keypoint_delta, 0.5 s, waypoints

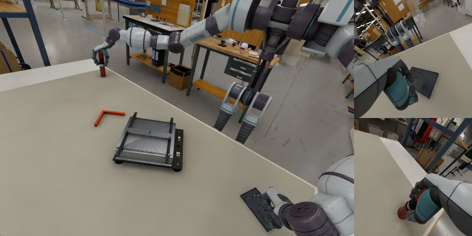R -514 544 1297, 1 100 -8, -100 2 5, 39, tips 21 27 153, 34 87 154, 9 86 155. L 420 598 272, 1 100 5, -20 5 -98, 2, tips 24 -42 133, 27 -75 135, 9 -54 93. Base. Camera 652, 9 60 79, 99 -15 0

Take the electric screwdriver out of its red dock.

R500500500487500501513500499t500504500i500492500m500490500 L500500500499500496501500504t500500500i500500500m500500500 B500500500
